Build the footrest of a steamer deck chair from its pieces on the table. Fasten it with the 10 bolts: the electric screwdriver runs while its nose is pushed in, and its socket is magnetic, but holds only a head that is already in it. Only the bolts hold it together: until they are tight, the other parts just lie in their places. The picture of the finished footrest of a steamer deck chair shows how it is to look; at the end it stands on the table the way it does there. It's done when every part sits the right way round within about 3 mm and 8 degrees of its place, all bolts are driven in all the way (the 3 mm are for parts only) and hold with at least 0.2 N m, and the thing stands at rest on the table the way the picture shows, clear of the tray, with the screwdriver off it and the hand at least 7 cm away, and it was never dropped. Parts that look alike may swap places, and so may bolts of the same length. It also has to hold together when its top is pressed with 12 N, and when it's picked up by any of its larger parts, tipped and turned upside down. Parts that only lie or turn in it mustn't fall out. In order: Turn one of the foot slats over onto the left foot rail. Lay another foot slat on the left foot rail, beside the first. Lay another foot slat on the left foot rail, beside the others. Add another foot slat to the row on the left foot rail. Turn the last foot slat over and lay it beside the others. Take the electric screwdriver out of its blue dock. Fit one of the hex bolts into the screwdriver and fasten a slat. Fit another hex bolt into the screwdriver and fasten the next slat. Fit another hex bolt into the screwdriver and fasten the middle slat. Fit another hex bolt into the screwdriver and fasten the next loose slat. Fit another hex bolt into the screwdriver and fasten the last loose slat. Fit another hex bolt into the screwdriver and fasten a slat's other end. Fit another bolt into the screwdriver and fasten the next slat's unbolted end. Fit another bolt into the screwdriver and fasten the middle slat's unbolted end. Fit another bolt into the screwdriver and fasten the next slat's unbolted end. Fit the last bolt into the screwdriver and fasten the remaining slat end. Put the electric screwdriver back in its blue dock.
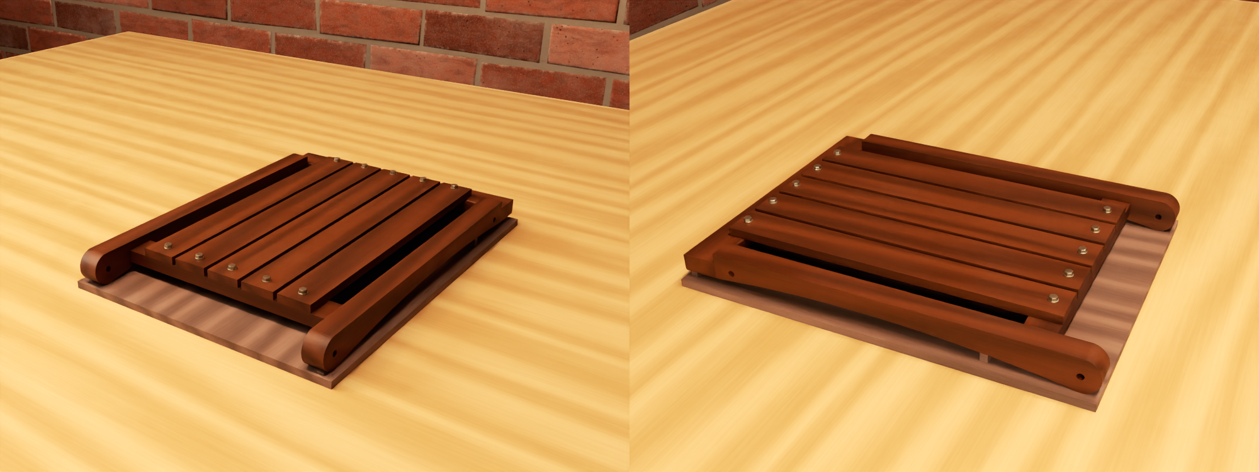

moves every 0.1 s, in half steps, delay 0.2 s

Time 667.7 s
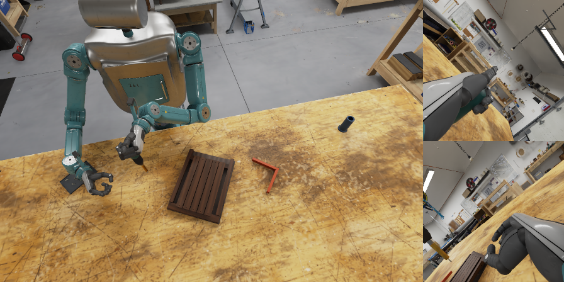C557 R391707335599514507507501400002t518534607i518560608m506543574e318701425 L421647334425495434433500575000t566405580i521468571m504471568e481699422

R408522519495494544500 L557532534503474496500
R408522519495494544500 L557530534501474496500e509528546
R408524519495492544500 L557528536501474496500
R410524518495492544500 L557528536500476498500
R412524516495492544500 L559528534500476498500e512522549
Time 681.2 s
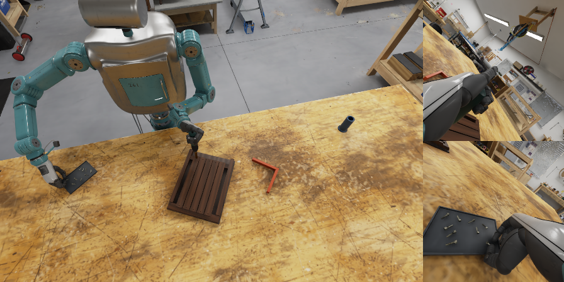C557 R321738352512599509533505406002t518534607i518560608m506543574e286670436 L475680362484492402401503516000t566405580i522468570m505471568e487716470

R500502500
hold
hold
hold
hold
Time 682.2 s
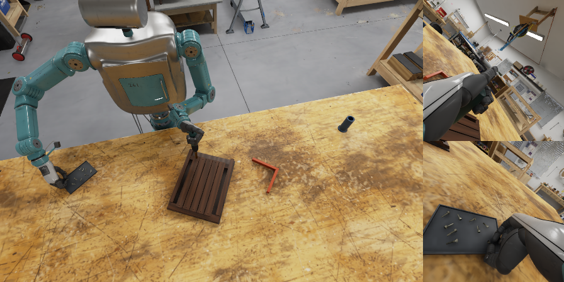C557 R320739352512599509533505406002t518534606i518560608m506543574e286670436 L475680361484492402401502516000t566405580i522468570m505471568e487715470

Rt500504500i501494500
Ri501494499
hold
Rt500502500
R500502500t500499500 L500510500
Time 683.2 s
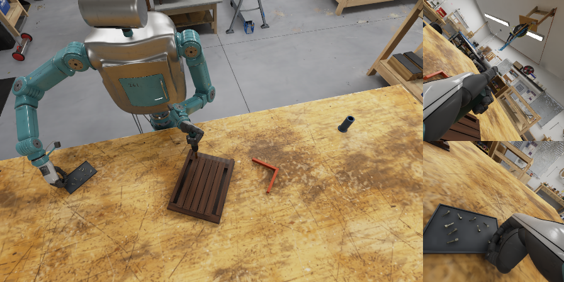C557 R320739352512599509533505406000t518538605i519551607m506543571e286670436 L475681362484492402401503516000t566405580i522468570m505471568e487716470

Rm500500497
Rm500500497
R500498500
R502490500t500501500i500498500
R502482500m500500501
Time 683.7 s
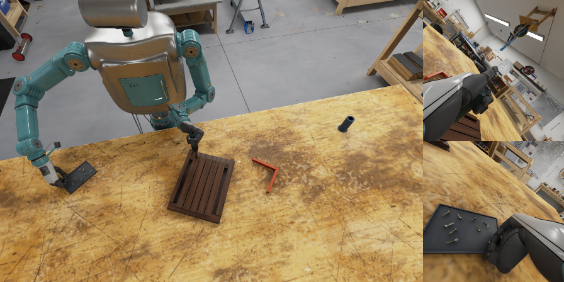C557 R320739352512599509533505406000t518538606i519551607m506544567e286670436 L475681361484492402401502515000t566405580i522468570m505471568e487716470

R500478500
R500484500m500500502
R500492498
Ri500499499 L500510500
hold
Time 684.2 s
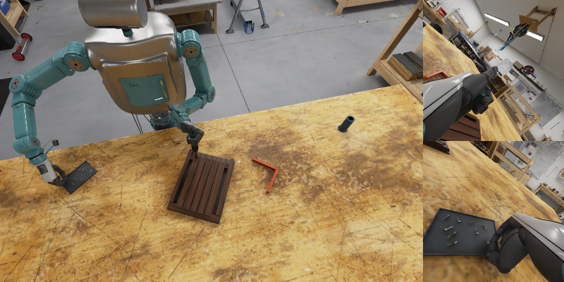C557 R320735352512599509533505406000t518538606i519551608m507543568e285667436 L475681361484492402401503516000t566405580i522468570m505471568e487716470

Rm500500501
hold
L502504498
L500496498
L484496497497500491500
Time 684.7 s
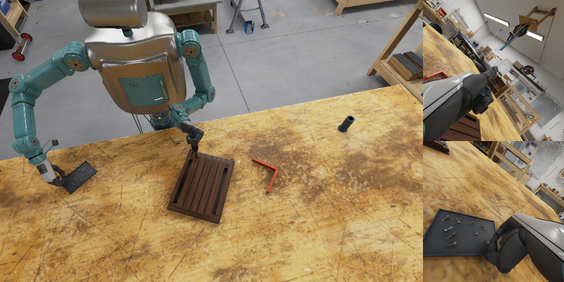C557 R320735352512599509533505406000t518538606i519551608m507543569e285667436 L475681361484492402401503516000t566405580i522468570m505471568e487716470

L460502497500500478500
L442510496501500468500e492502489
L438514496502500464500e510498477
L440518494502502464500e514496474
L442522495502502464500
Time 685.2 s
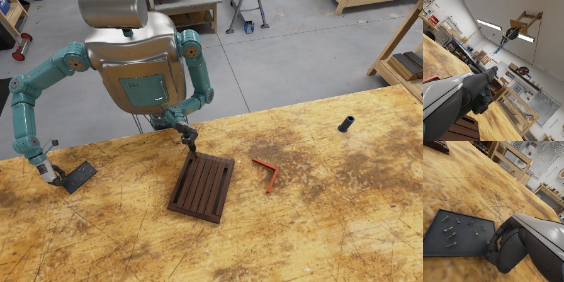C557 R320735352512599509533505406000t518538606i519551608m507543569e285667436 L466681361483495402403519516000t566405580i522468570m505471568e485716467

L454516496503500472500
L474500498
L490490498
L496490499500502500500
hold
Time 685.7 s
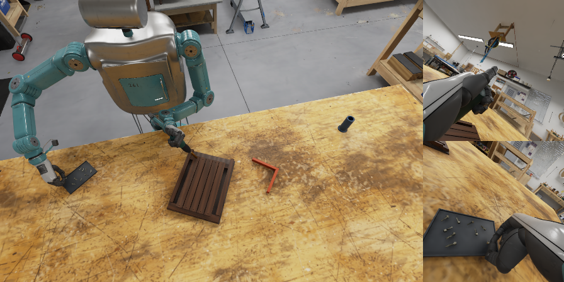C557 R321735352512599509533505406000t518538606i519551608m507543569e285667436 L455684360483501401410540516000t566405580i522468570m505471567e484716464

hold
hold
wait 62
R500496500 L498494502500500498500e505500493
R502492500 L494486501e508498487
R508486501501500496500 L492478501502502498500
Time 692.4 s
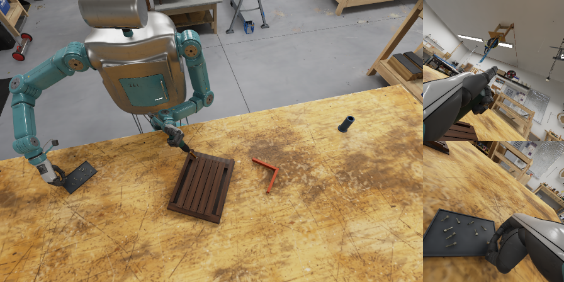C557 R320735352512599509533505406000t518538606i519551608m507543569e285667436 L454683360482500402410540517000t566405580i522468570m505471567e484716463

R518480503503502492500 L488472500503506496500
R530476503504502487500 L486472502501512494500
R544472503505504483500 L486474502500518490500
R558472505506504477500 L486478502500522488500
R566474507507506471500 L485482504500524488500e548488492
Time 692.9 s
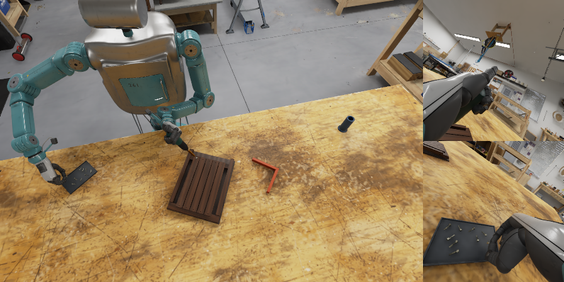C557 R326730352519598511532505405000t518538606i519551608m507543569e285666436 L451677360476500403412543522000t566405580i522468570m505471567e487715461

R572478506507506469500 L483484503502526490500
R576478506507508467500i501498499 L482482501506528491500
R578480507508508465500 L478480498507530493500
R578482509508506465500 L474478500507530495500
R578484509506506464500 L472478499509528497500
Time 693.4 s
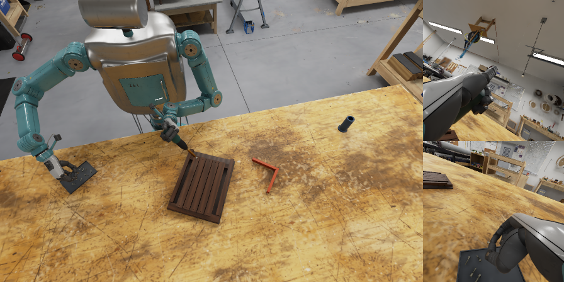C557 R345723354545588515527502404000t518538606i520551608m507543569e288673435 L446672361454504411424549542000t565405580i522468569m505471566e498711458

R576484508506508466500 L472476497510526500500e534478463
R574486508506508466500 L468476497512526502500
R572486506506506466500 L466474496512528504500
R572488508506506466500 L464474496511528506500
R572488508506506464500 L464472496513526506500e520470451
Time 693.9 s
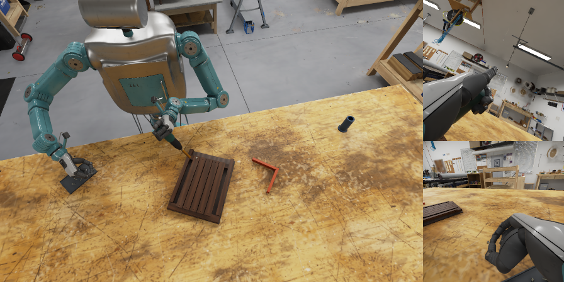C557 R366718356571569516522500402000t518538606i520551608m507543569e294683436 L437667361434510426437545563000t565405580i521468569m505471566e505706449

R572490508506506464500 L464474494513524508500
R570492507506506466500 L464474494513524510500
R570492507506506466500t500501500 L463474494513524510500e507474455
R570492507506506466500 L463474494514524512500
R570494507506506466500 L463474494514522514500
